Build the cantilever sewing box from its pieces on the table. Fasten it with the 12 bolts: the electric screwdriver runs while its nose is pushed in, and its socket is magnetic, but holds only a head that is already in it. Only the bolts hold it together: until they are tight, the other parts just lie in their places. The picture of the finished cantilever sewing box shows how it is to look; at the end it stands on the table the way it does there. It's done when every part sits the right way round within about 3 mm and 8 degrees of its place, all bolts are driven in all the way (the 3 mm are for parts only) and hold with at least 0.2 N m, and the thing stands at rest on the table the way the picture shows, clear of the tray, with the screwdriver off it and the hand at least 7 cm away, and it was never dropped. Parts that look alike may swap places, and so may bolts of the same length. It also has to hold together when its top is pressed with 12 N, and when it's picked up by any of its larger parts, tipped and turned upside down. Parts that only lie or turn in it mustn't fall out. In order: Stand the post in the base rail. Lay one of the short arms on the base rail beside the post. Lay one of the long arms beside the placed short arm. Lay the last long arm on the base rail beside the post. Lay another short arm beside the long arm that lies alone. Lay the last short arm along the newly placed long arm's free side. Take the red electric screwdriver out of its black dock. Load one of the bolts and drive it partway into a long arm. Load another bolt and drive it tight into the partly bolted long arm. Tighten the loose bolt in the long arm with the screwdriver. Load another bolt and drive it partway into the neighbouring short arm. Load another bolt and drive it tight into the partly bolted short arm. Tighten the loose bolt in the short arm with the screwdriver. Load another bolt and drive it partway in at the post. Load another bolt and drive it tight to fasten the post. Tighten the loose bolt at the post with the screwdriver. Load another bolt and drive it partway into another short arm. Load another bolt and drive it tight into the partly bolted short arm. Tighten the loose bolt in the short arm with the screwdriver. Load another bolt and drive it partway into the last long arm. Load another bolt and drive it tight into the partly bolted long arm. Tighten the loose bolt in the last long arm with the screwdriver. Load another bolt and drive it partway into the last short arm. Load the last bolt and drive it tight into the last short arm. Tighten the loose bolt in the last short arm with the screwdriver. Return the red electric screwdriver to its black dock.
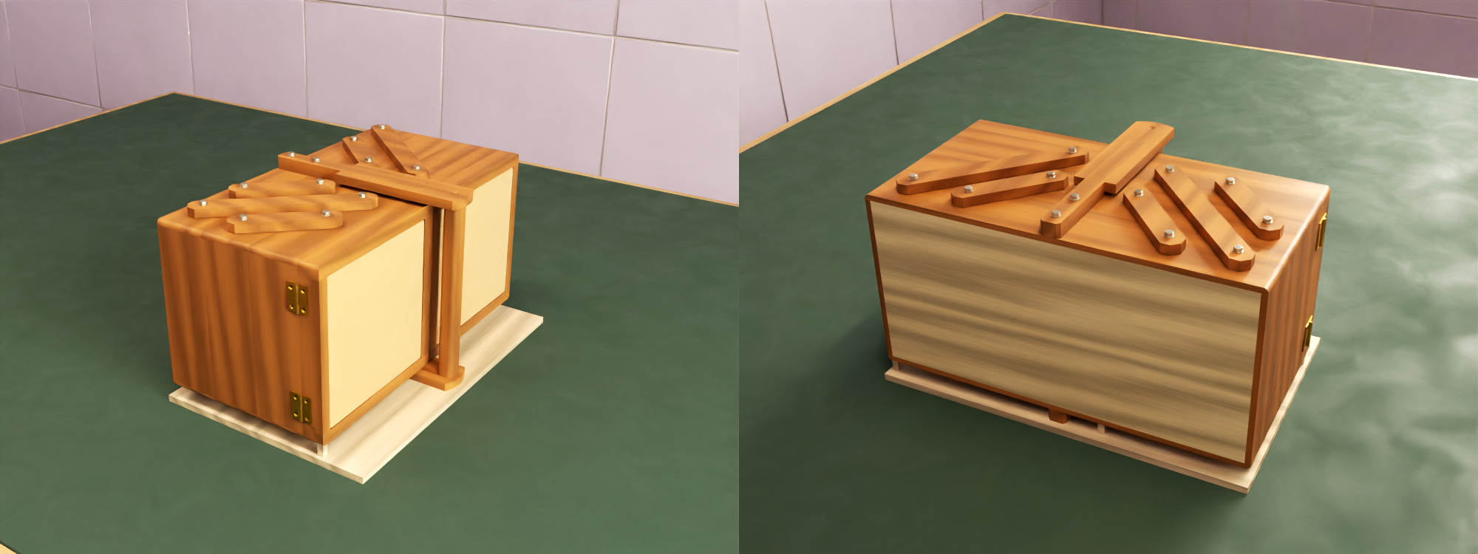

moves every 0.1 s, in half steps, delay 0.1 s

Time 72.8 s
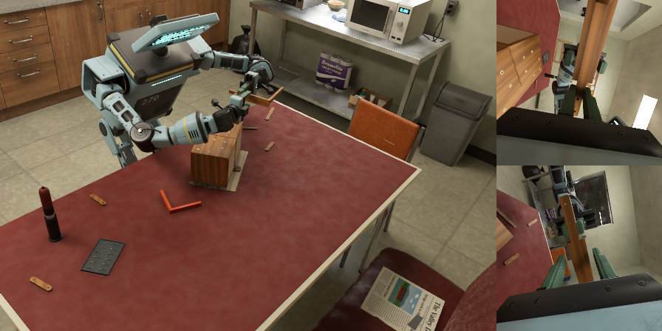C536 R519710656545500589501400500050e421732603 L509710662455501411499400499015e528728786

R506500519
hold
R501500503
R501502498500502500460
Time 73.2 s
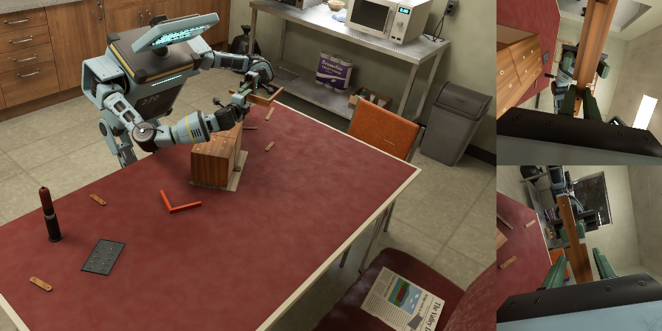C536 R520710660545499589500400498050e422733604 L509710662455501411499400499015e528728786

R500500500500500500460
R500500500500500500460
R500500500500500500466
hold
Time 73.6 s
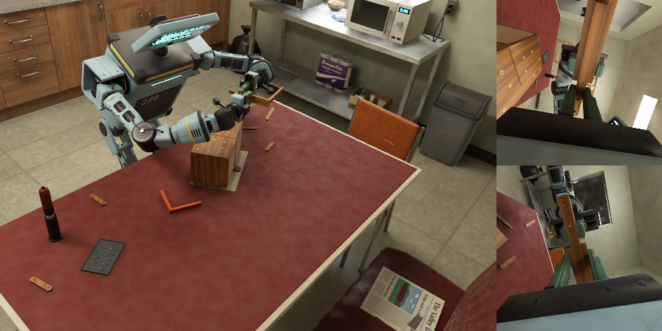C536 R520710660545499589500400498033e422733604 L509710662455501411499400499015e528728786

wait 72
L500500500498500499516
hold
L500500500500500500500
hold
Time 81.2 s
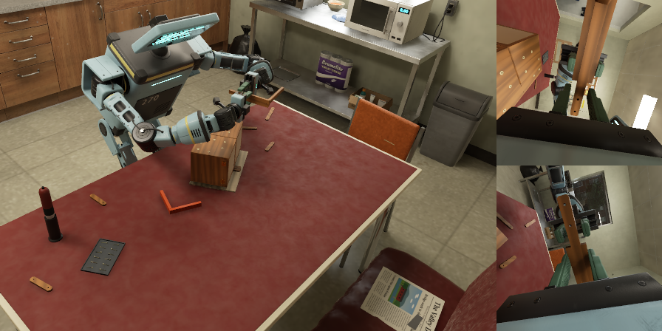C536 R520710660545499589500400499033e422733604 L509710662455500411499400500031e528728786

hold
L504500506
L507500515
L510500523
L512500526e488510519
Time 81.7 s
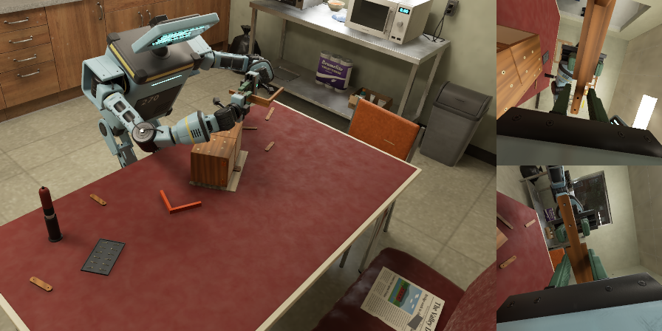C536 R520710659545499589500400498033e422733604 L510710664455501411499400500031e528728788

R498500495 L517498530
R493500485 L520500537e484510530
R486500474 L521502542
R483498470 L521502542e481510533
